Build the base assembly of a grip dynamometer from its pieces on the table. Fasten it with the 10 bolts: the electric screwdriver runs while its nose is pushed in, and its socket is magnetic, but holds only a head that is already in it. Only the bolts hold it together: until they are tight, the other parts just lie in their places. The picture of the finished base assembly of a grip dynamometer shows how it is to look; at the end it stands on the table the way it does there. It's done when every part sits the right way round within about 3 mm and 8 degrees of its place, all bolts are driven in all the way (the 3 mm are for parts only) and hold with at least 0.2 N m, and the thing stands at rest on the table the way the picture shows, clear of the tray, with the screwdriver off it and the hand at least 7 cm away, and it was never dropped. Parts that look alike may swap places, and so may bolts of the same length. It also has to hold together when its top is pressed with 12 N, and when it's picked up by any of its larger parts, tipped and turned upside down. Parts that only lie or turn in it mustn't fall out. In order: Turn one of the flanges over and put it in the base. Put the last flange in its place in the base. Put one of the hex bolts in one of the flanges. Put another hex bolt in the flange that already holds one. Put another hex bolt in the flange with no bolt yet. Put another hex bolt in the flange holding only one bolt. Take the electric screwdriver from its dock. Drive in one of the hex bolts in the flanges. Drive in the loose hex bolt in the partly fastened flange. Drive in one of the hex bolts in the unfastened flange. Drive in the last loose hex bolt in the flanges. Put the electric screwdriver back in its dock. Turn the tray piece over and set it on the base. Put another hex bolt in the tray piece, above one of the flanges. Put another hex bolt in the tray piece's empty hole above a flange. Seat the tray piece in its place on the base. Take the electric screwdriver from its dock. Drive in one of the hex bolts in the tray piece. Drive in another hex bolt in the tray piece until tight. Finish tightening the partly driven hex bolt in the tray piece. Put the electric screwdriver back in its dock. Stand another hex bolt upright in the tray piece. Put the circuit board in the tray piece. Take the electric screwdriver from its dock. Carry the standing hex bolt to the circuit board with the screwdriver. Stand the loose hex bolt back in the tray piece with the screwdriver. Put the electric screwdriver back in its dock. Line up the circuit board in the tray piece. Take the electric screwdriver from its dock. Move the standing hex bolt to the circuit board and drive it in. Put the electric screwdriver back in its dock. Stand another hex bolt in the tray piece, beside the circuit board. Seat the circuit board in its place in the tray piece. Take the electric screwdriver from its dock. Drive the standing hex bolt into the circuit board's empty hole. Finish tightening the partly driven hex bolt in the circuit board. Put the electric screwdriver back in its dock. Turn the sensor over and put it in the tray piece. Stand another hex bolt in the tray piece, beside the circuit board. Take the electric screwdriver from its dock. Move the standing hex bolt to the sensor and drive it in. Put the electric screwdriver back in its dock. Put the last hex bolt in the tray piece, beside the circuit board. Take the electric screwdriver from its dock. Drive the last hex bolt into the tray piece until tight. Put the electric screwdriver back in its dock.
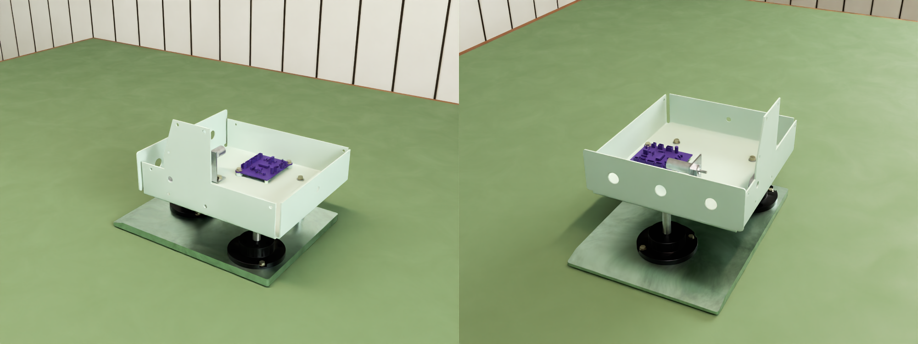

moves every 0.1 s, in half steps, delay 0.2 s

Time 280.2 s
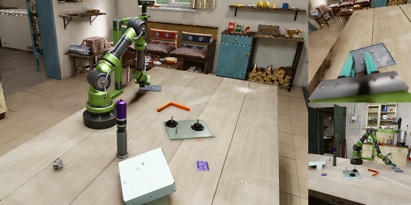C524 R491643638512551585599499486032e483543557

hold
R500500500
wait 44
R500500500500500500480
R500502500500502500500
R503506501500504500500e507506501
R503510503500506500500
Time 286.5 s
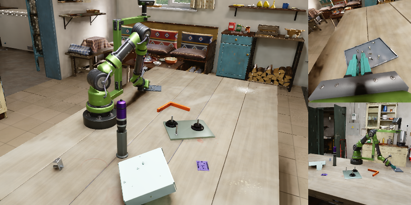C524 R493649639524551583596500473012e487549561

R499504498500500500500
hold
hold
hold
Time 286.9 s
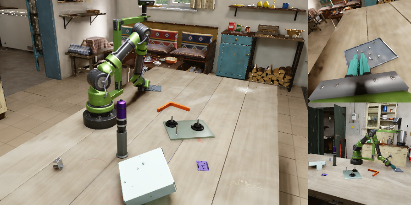C524 R493649639524550583596500472006e487549561

hold
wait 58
R499502498
R499486498e504490483
R501464497499496498500
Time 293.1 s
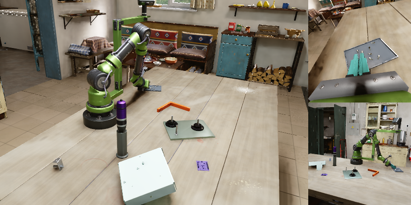C524 R493649639524550583596500472006e487549561

R513444490502480488500
R525438476505462476500
R530446454502452469500
R529462435496448467500
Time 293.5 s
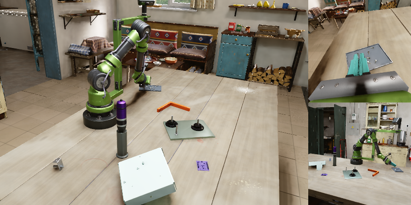C524 R495639637516548586599492486006e487543550

R526482419487450471500e517486399
R522498410482456473500
R520508400476462475500
R519514394471466478500
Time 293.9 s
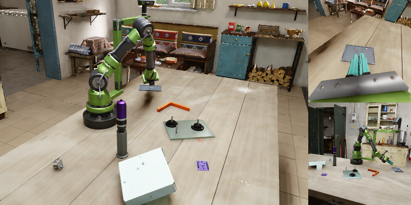C524 R501634620497553585593470521006e490539530

R521518388467470479500
R523520388466474482500
R522518386467478484500
R522516384466480486500
